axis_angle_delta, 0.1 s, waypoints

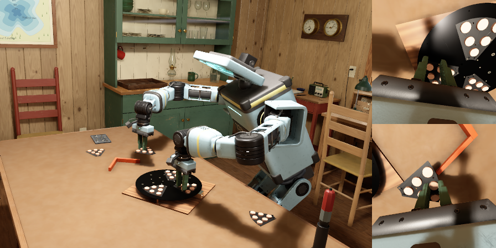R 590 -163 92, 1 1 -100, 62 -78 0, 20. L 467 231 70, 0 -1 -100, 44 -90 0, 28. Base. Camera 773 1461 719, -23 -93 -29, -97 22 6

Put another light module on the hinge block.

right position: 0.0 0.0 0.0; rotation: 0.01 -0.10 -0.99 0.4; gripper: 0.0
left position: 1.0 6.7 0.1; rotation: 0.03 0.02 1.00 16.8
base: 0.0 0.0 0.0
